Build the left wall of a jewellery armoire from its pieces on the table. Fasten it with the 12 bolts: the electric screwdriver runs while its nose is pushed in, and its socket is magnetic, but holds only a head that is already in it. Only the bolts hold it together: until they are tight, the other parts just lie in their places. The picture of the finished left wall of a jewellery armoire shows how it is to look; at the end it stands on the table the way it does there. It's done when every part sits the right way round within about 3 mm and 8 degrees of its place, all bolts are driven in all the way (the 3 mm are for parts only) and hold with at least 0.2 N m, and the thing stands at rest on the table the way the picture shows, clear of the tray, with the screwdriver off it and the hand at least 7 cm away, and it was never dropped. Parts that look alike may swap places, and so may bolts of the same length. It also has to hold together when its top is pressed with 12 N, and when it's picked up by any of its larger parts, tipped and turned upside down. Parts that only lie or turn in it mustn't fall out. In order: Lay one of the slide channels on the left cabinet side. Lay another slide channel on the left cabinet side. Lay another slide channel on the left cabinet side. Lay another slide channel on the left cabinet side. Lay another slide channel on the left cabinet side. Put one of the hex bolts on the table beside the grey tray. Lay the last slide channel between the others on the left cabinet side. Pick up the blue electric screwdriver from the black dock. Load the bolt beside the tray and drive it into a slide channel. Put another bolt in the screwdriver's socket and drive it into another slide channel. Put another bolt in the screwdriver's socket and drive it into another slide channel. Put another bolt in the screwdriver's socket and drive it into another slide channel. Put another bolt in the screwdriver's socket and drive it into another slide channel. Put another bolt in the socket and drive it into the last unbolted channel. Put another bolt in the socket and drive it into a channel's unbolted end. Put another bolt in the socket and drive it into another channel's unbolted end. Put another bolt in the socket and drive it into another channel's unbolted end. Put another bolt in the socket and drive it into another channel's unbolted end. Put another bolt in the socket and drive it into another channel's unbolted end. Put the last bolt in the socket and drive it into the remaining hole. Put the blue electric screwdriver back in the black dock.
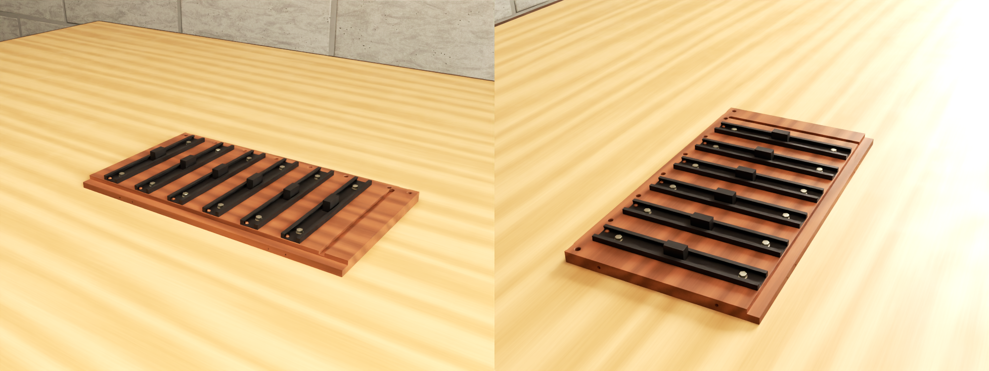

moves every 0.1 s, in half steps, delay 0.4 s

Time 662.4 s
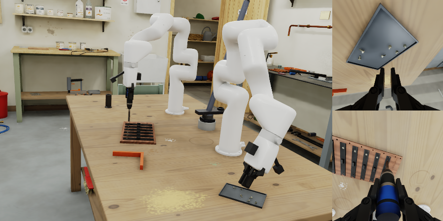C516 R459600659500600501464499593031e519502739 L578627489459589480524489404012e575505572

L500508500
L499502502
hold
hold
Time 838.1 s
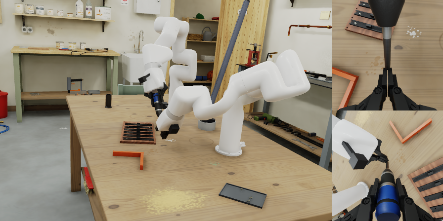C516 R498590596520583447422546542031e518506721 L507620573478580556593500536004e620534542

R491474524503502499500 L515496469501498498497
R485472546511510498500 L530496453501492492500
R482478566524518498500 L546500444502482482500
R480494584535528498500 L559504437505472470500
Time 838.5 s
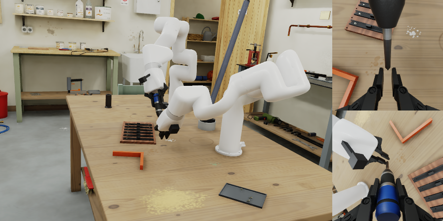C516 R498590596520582447422546542031e518506721 L508620573478580556593500536016e620534542

R479504597543538499500 L566508435506462462500
R478510605549544501500 L570508430505454453500
R477510602549544505500 L574508433504450448500
R476516600546542508500 L574510431503444446500
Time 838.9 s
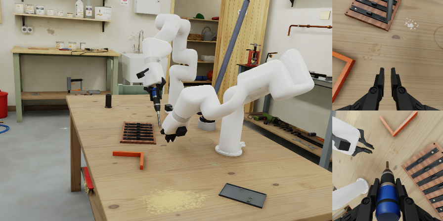C516 R495585607517588456427541555031e520504728 L515619563480581555589491545013e625533546

R480528589537538509500 L576512432502442443500e459452532
R488546557525526507500 L574510431498440442500
R497556526516514504500 L574508433496438441500
R502548507508506503500 L573510435494438442500
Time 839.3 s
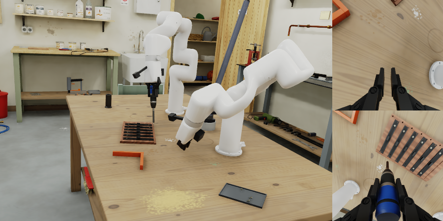C516 R491588629505599484449516585031e522502736 L531621548490584553560463571013e624524556

R500528500 L574510433489438443500
R501512498 L574508433487438444500
L572508433485440448500
L575506429484442450500
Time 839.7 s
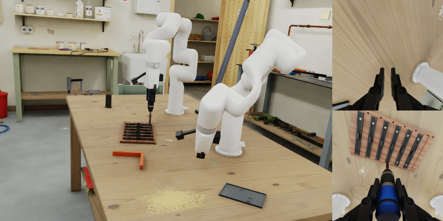C516 R488596639500600500463500593031e522502736 L545623536501587550511450586013e614514563

L572506431483448453500
L569510429483454460500
L565518434485462467500
L553528449487472476500
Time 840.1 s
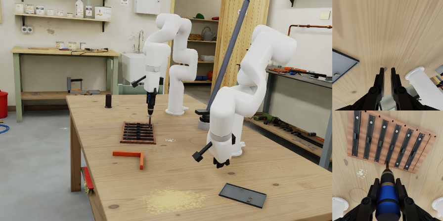C516 R489600639499600500464499593031e522502734 L560625521514588546453465581013e603509563

L533534467493484485500
L516534485496494492500
L504528495
L496516500
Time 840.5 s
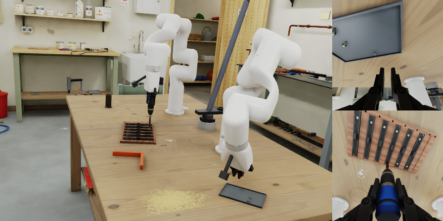C516 R489600639499600500464500593031e522502734 L575627506524587543420492560013e603513557

hold
hold
hold
hold
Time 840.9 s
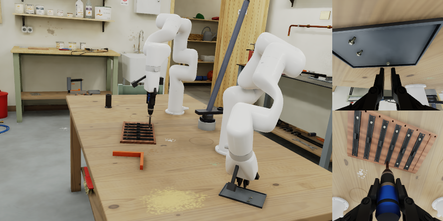C516 R489600639499600500464500593031e522502734 L580634502527587542416500554013e605517551

hold
hold
hold
hold
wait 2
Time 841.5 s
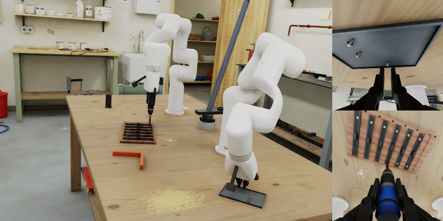C516 R489600639499600500464500593031e522502734 L580634502527587542416500554013e605517551

hold
hold
hold
hold
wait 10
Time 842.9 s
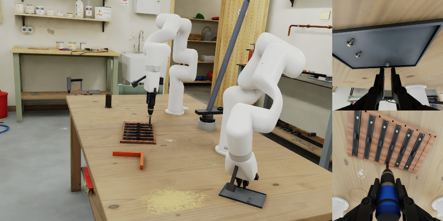C516 R489600639499600500464500593031e522502734 L580634502527587542416500554013e605517551

hold
hold
hold
hold
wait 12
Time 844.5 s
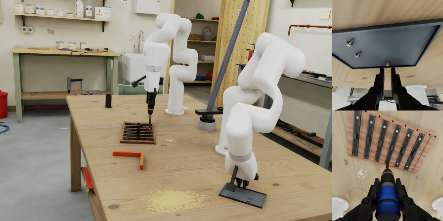C516 R489600639499600500464500593031e522502734 L580634502527587542416500554013e605517551

hold
hold
hold
hold
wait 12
